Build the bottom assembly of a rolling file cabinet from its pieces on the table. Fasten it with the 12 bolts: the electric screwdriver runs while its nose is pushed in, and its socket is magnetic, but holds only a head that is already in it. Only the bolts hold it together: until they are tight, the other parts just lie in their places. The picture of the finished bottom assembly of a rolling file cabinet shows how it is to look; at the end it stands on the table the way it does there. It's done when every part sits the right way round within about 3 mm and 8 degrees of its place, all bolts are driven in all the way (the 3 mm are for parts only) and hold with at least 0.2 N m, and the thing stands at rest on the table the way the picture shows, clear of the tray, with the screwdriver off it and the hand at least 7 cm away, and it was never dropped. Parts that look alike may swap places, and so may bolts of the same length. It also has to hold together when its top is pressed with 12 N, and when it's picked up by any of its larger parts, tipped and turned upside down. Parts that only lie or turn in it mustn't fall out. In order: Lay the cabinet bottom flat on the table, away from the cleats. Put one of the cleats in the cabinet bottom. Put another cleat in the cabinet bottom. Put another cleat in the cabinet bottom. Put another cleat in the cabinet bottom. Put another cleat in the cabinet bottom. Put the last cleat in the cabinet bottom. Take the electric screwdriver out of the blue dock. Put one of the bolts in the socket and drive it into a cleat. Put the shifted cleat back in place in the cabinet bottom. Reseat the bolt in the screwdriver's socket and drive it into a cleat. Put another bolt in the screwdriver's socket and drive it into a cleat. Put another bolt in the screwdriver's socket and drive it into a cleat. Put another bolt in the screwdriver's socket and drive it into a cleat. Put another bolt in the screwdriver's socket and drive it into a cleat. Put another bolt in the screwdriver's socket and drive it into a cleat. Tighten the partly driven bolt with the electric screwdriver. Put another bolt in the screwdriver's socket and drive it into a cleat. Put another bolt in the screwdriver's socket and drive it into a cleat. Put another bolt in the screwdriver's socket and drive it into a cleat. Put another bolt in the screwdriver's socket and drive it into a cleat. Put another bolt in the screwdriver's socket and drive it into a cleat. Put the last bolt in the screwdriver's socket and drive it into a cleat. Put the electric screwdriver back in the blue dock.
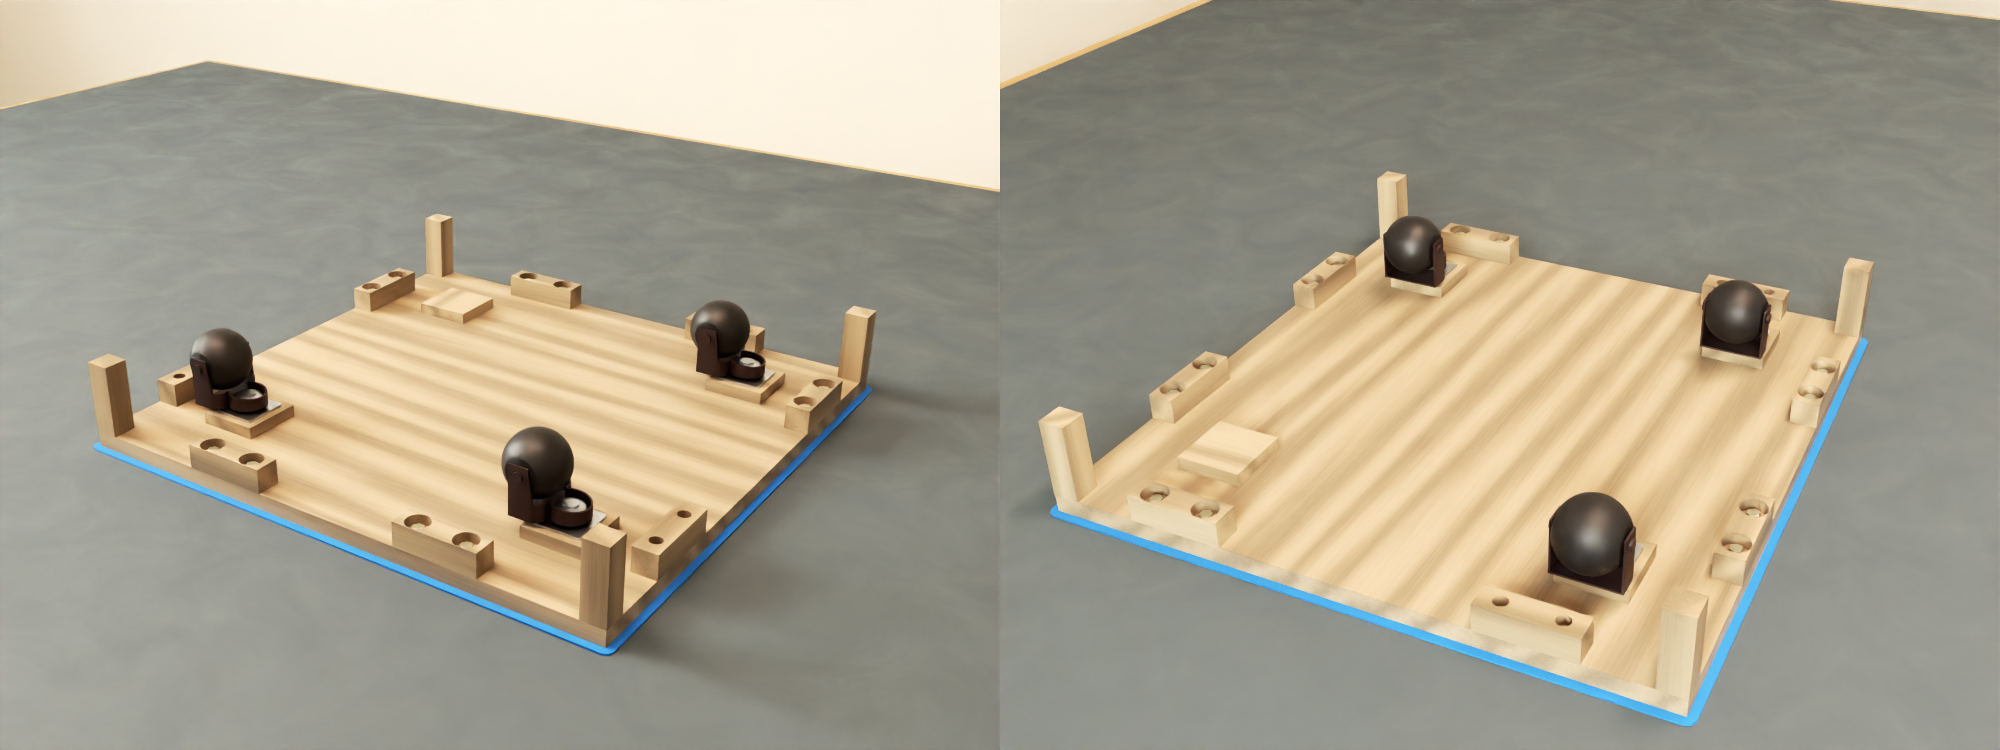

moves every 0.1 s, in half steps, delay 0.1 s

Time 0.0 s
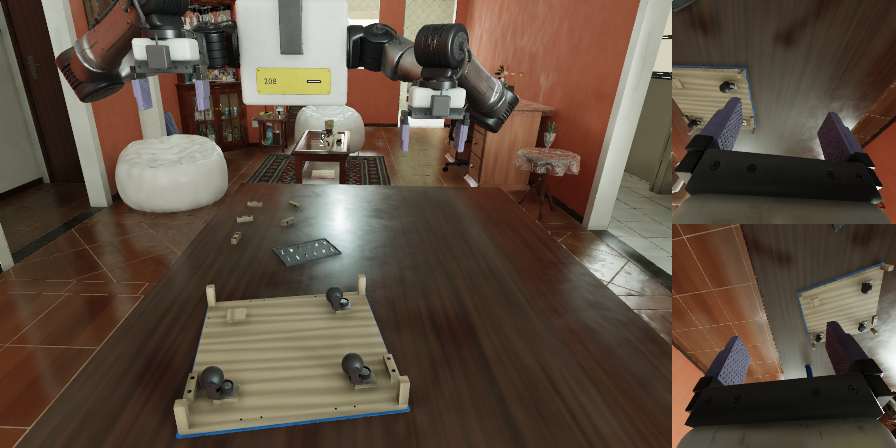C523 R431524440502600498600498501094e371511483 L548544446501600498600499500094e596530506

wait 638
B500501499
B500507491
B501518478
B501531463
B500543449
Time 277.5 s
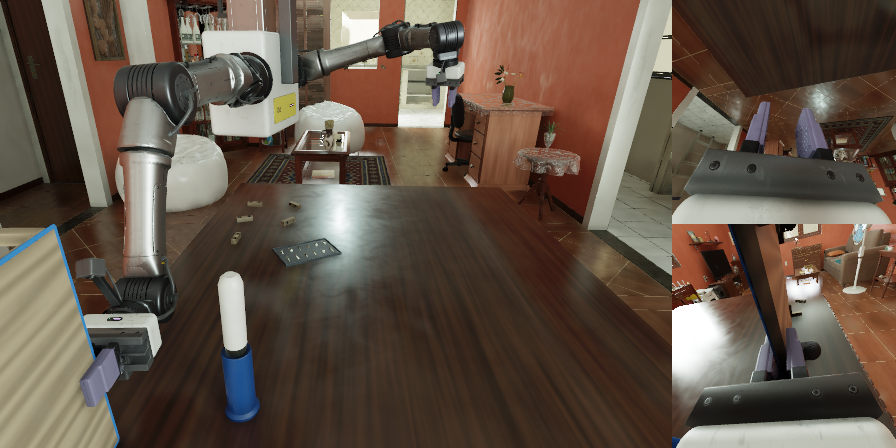C523 R434585335502502400400499498010e430517424 L582535560512596525412498548034e553491628

R498500499
hold
hold
hold
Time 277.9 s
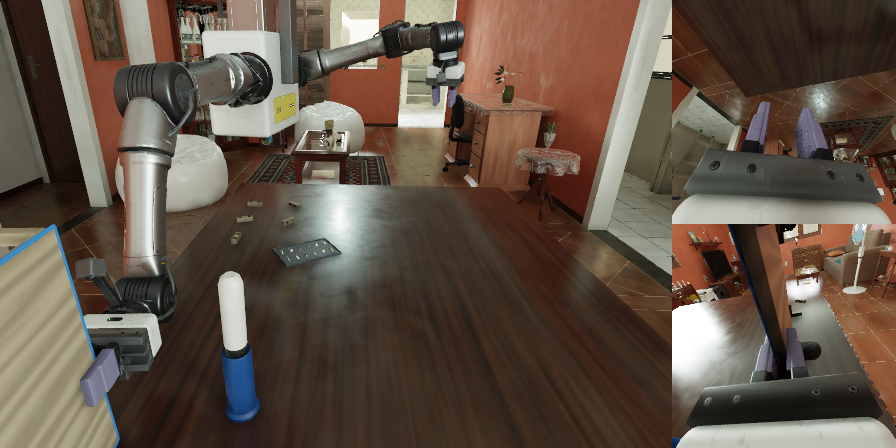C523 R434585335502502400400499498010e430517424 L583535560512596525412498548034e553491628

hold
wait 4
R500498500500500500500
hold
hold
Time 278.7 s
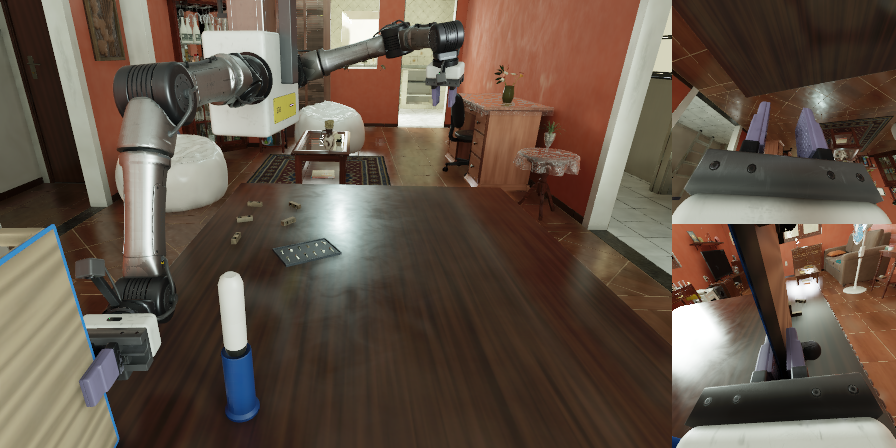C523 R433585335503502400400499497010e430517424 L582535560512596525412498548034e553491628

hold
hold
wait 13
R501498496
R508498484
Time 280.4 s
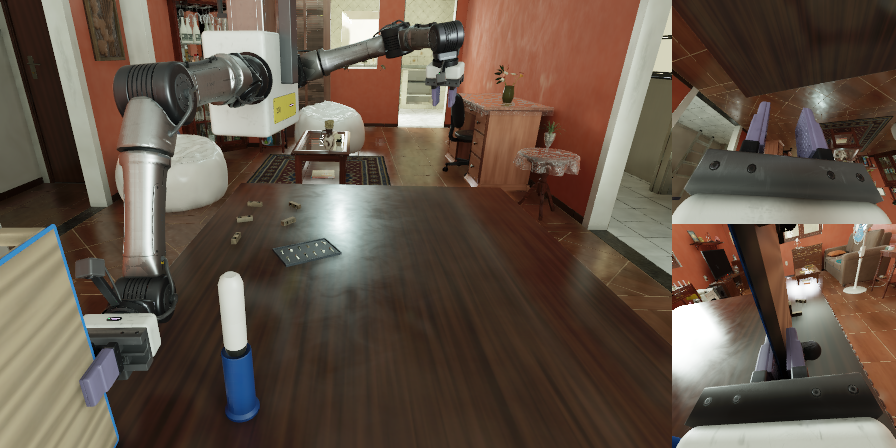C523 R434585335503502400400499497010e430517424 L582535560512596525412498548034e553491628

R516496467
R521496457
R525498453500500500500
R524498455
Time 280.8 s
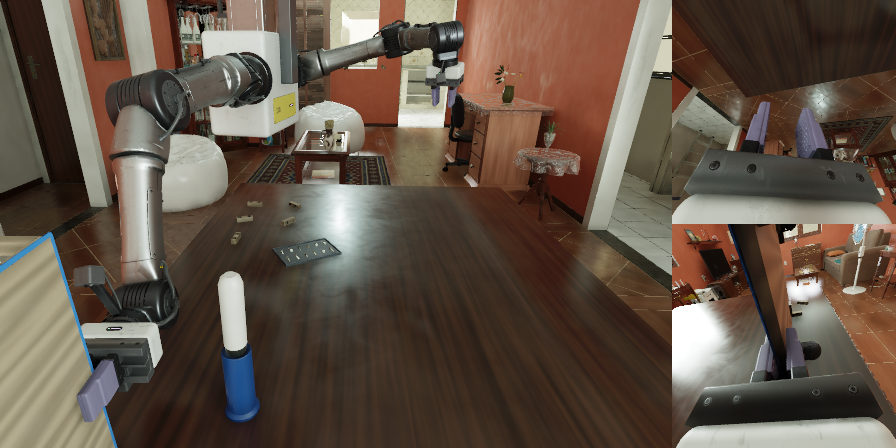C523 R437584328502502400400499498010e426521424 L582535560512596525412498548034e553491628

R521498457499502497500
R521498458
R519498464
R512498479
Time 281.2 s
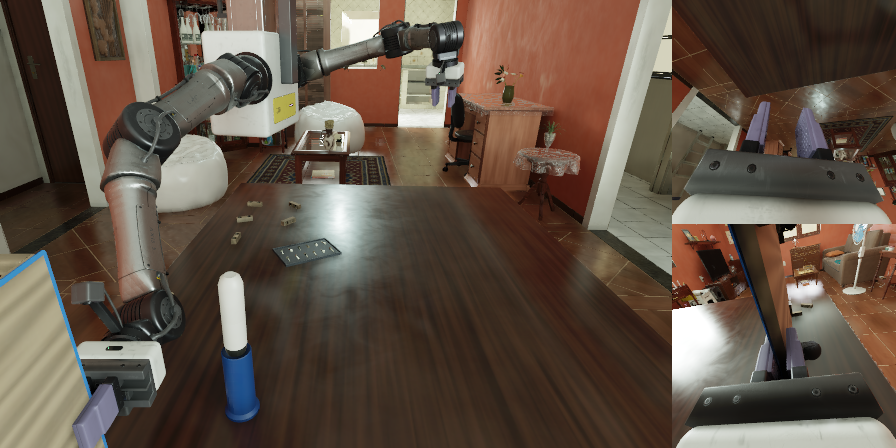C523 R441585320501502400400499499010e419536428 L582535560512596525412498548034e553491628

R507498492
R503498497
hold
hold
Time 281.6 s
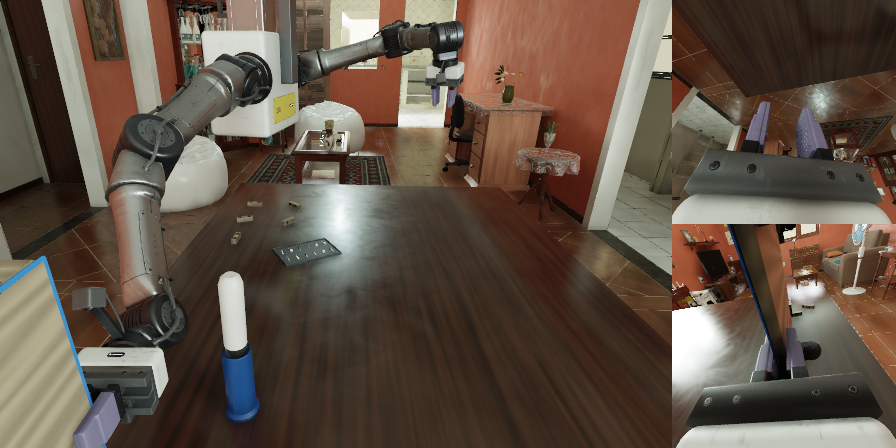C523 R442585318500502400400499500010e420541428 L582535560512596525412498548034e553491628

hold
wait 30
R501496498 L501504498
Re501492496 L501510498
L500516500
